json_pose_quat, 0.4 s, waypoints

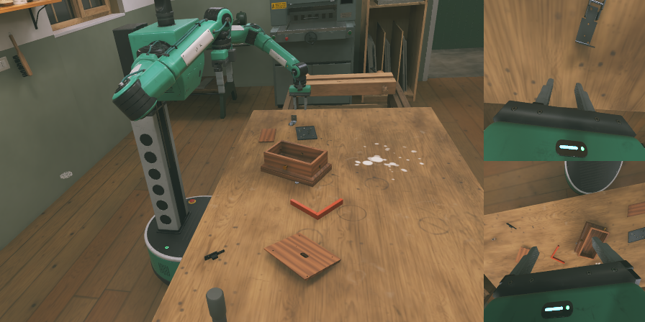R 389 -366 432, 0 0 -100, 0 100 0, 110. L 580 387 51, 0 1 -100, -99 10 0, 44. Base. Camera 733 -1562 801, -23 85 -48, 97 20 -10
{"right": {"position": [0.389, -0.366, 0.432], "rotation": [0.001, 0.000, -1.000, -0.001], "gripper": 0.110}, "left": {"position": [0.580, 0.387, 0.051], "rotation": [0.005, -0.670, 0.743, 0.005], "gripper": 0.044}, "base": [0.000, 0.000, 0.000]}

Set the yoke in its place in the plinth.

{"right": {"position": [0.388, -0.366, 0.432]}, "left": {"position": [0.552, 0.317, 0.069], "rotation": [0.002, -0.648, 0.762, 0.001]}}
